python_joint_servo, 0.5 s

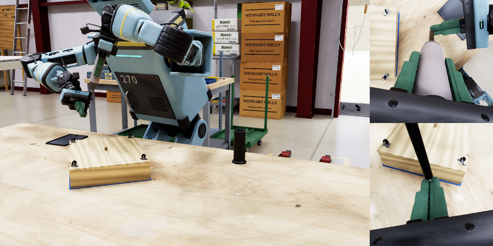R joints 107 48 -102 135 28 -28 -148, 400 -8 891, 31 82 -48, 95 -22 24, 1. L joints 126 33 -68 130 97 -90 58, 371 55 1049, 18 -30 -94, -67 -73 10, 33. Torso joints 376. Base. Camera 1254 1145 1168, -77 -60 -22, -61 79 -1
right.servo_j([1.861, 0.842, -1.777, 2.364, 0.483, -0.486, -2.585])
right.gripper.move(0.001)
left.servo_j([2.190, 0.576, -1.184, 2.268, 1.700, -1.572, 1.007])
left.gripper.move(0.033)
torso.move(0.376)
base.move(0.000, 0.000, 0.000)

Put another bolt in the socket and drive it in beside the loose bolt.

right.servo_j([1.865, 0.840, -1.775, 2.369, 0.486, -0.495, -2.581])
right.gripper.move(0.000)
left.servo_j([2.189, 0.577, -1.176, 2.269, 1.705, -1.578, 0.935])
left.gripper.move(0.001)
